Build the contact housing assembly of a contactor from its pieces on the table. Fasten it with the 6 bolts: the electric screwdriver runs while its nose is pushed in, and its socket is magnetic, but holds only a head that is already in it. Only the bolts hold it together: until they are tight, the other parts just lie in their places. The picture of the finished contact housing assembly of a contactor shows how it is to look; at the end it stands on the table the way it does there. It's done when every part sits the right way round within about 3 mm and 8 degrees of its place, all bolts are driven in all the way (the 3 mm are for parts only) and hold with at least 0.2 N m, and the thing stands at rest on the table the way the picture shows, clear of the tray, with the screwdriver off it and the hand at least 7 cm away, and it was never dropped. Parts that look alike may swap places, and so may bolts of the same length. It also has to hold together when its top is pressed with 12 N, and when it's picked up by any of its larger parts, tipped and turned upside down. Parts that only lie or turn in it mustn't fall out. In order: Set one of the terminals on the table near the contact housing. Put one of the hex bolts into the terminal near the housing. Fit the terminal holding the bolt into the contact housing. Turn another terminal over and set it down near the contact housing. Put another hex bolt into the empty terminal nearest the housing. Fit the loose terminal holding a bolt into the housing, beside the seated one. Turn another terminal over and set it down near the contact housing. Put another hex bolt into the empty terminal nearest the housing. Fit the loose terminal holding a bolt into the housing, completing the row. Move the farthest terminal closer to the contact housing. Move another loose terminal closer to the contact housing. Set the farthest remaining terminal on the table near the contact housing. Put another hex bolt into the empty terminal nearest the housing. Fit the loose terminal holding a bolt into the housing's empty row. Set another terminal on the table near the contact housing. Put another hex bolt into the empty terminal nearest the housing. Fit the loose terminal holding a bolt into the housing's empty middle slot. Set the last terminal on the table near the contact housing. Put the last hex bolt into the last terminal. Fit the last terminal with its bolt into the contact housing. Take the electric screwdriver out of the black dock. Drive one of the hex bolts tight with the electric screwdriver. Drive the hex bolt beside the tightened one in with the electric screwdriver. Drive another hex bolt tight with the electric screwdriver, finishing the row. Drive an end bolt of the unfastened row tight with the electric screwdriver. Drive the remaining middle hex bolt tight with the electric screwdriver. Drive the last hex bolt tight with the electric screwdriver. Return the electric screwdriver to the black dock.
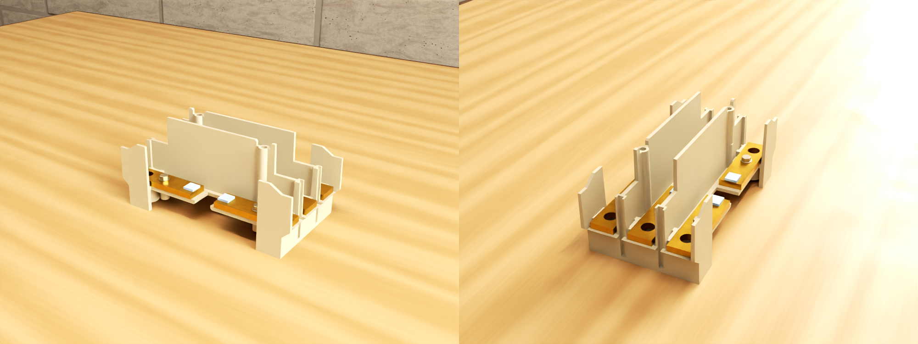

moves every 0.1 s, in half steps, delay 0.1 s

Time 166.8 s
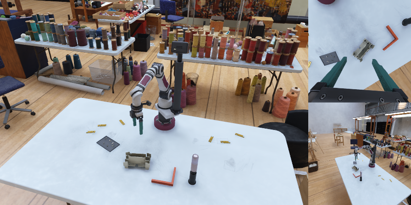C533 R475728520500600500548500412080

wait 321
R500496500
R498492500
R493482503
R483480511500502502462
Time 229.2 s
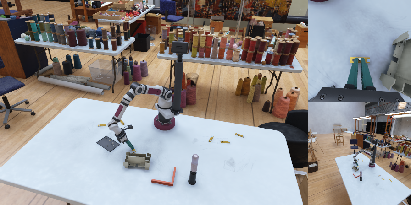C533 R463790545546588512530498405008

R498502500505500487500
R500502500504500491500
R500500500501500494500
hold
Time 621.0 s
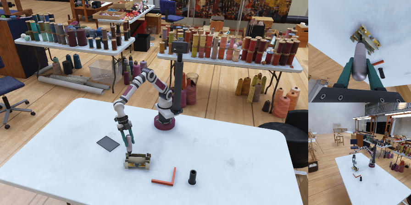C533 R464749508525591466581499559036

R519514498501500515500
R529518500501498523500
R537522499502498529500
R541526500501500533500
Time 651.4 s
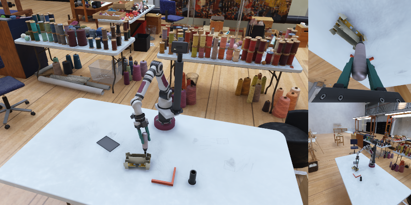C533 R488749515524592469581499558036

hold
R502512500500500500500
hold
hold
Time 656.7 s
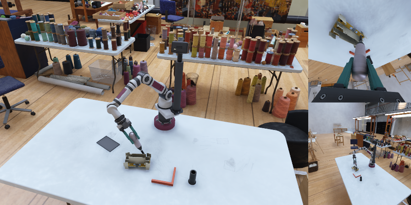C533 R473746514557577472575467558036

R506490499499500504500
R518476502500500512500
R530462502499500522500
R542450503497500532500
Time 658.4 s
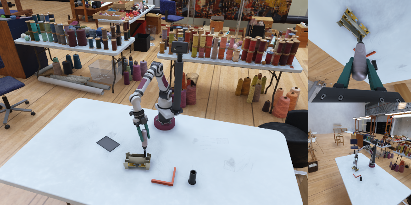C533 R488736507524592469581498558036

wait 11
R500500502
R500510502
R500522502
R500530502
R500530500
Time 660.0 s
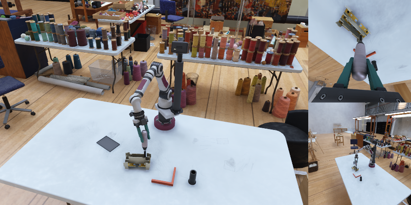C533 R488739507524592469581498558036

R500526500500500502500
R500518500
R500510500
R500506502
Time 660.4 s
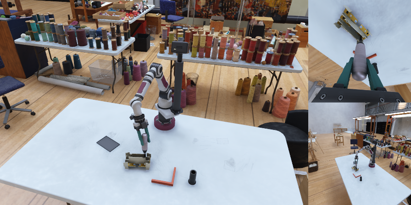C533 R488745507523592469581499558036

R502504502
R504502503
R504504503
R503504505
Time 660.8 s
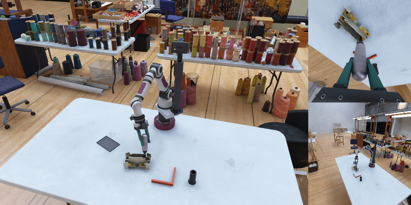C533 R488746507523592469581500558036

R501504504
R497502504
R493502503
R494502499
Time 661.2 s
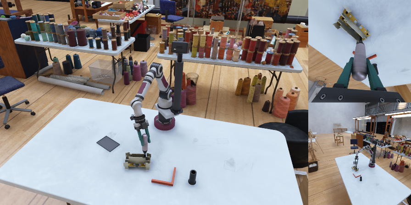C533 R488746508523592468581500558036

R495504497
R495500493
R497498493
R502498492
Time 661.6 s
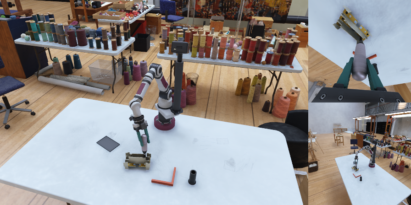C533 R487746507525592469581498558036

R506498493
R507498497
R506498501
R505498503
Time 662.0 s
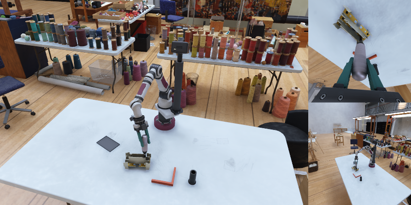C533 R488746506523593470581499558036

R504498503
R495496503
hold
hold
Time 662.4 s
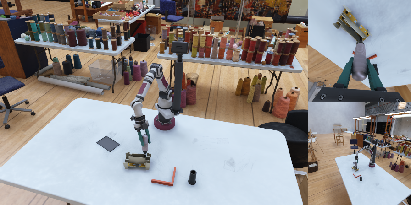C533 R488746507523592469581499558036

R500496500
hold
hold
hold
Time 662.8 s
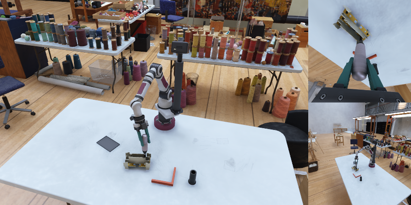C533 R488746507523592469581499558036

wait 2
R500500500
R500502500
R500506500
R500506500
R498508500
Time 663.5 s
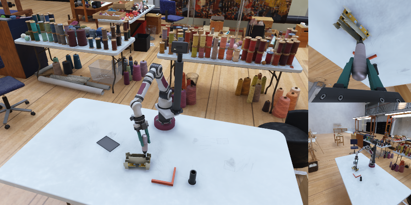C533 R488746507523592469581499558036

R498508500
R500508498
R500508498
R500508500498500500500
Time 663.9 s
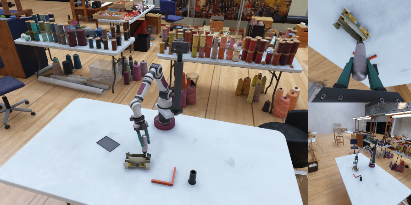C533 R488747507523592469581499558036

hold
hold
R500508498
hold
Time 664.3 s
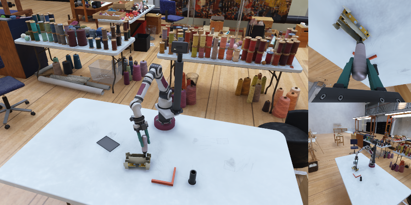C533 R488748507524592469581499558036

R500508498
R500510500
hold
hold
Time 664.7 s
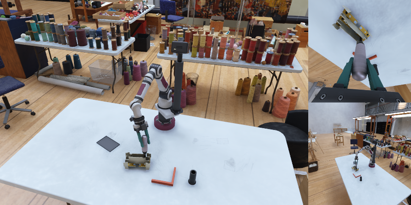C533 R488748507524592469581499558036

hold
hold
R500510498
hold
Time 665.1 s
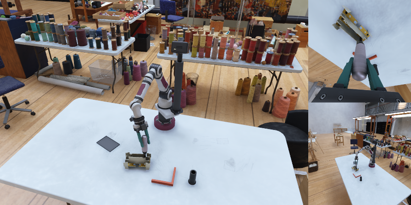C533 R488748507524592469581499558036

R502510498
hold
hold
R500510498
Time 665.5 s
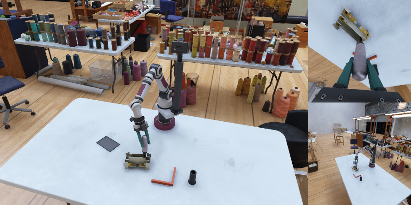C533 R488748507524592469581499558036

hold
R500512500
hold
hold
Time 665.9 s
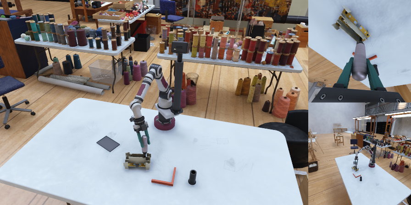C533 R488748507524592469581499558036

R502510498
hold
hold
hold
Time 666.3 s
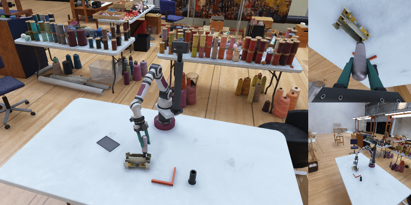C533 R488749507524592469581499559036

hold
hold
hold
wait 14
R500510500
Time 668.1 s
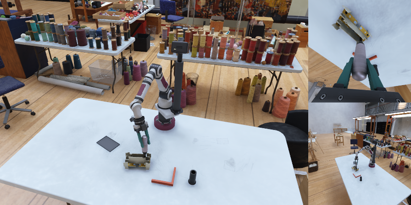C533 R488749507523592469581499558036

R496510499499500496500
R488510500498500489500
R476512499498500479500
R465512501498500471500
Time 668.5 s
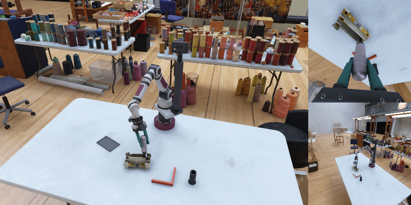C533 R486748507528591469581495559036

R463516501498500469500
R463518501499502467500
R463520501499502467500
R465520501498502469500
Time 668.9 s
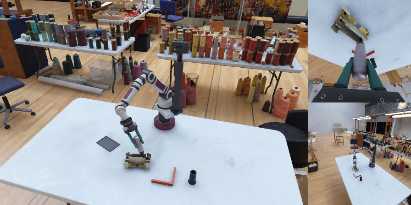C533 R478749508548582468578477559036

R475516501499502477500
R485510501499502487500
R494502499
R498492500
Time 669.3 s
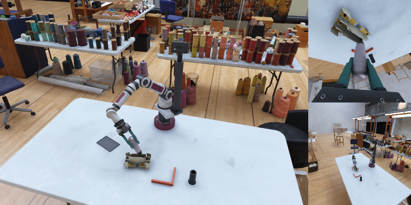C533 R473750508558574467574467559036

R500484498502500502500
R502478498501500504500
R502478498499500504500
R502484500
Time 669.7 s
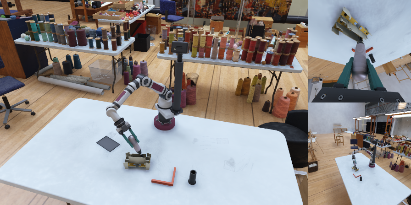C533 R473747508557576468575469558036

hold
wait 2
R500496500
hold
hold
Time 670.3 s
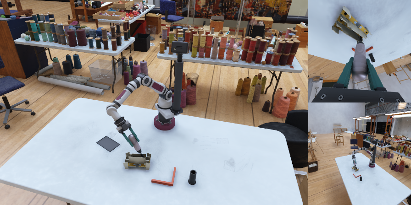C533 R473745508556576467575469558036

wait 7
R502494500502500502500
R506490499501500506500
R520474500501500516500
R535460499503500525500
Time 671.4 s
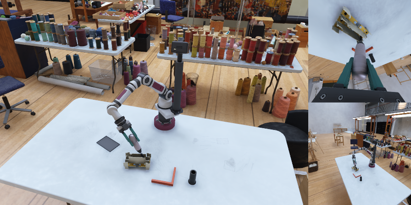C533 R473745508555577467576471558036

R547446498503500535500
R555442493503498537500
R549448481501498533500
R537464471501498525500
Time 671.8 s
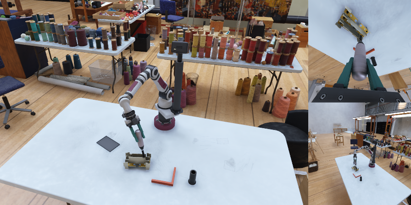C533 R482735507535588469581489558036

R521486466499500514500
R511506468
R504512478
R502508492
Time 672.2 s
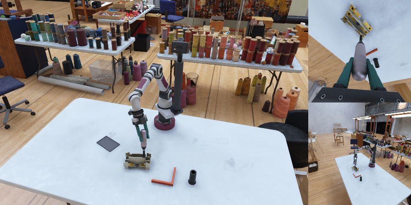C533 R487732500524592469581499558036

R498504500
R498500500
hold
hold
